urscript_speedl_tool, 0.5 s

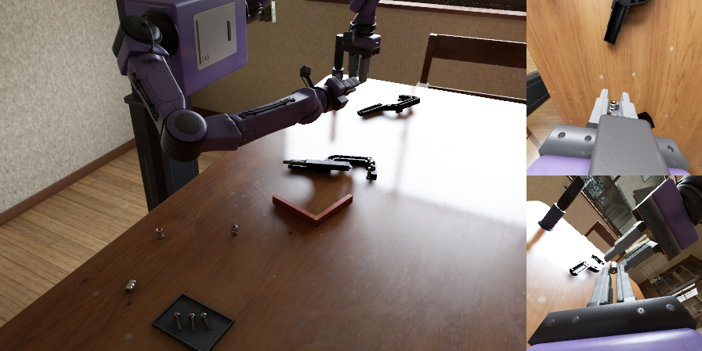R 247 450 1203, 71 0 71, 35 -87 -35, 13. L 266 438 1232, 0 100 0, 71 0 -71, 24. Camera 600, -1 53 85, 100 1 0

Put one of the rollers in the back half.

speedl(in_tool([-0.042, 0.009, -0.069, 0.42, -0.23, 0.00]), a=5) # right
rq_move(255) # right
speedl(in_tool([0.030, -0.001, -0.010, 0.00, 0.00, 0.00]), a=5) # left
rq_move(175) # left
